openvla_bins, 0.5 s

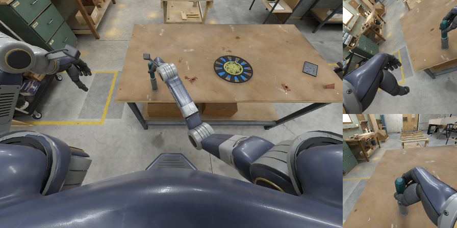R -124 -266 677, -64 8 77, 27 -91 32, 16, tips 14 30 124, 21 59 125, 4 64 124, -13 59 122, -27 58 109. L -342 -136 459, 0 44 90, 20 88 -43, 66, tips 15 -6 125, 21 -87 126, 4 -88 125, -12 -88 122, -28 -90 109. Base. Head 0 64. Camera 1435, 0 -44 -90

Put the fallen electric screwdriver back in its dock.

128 132 136 128 128 128 5 129 128 128 128 128 128 128 128 128 128 128 128 128 128 128 128 128 128 128 128 128 177 128 128 128 128 128 128 128 128 128 128 128 128 128 128 128 128 128 128 128 128
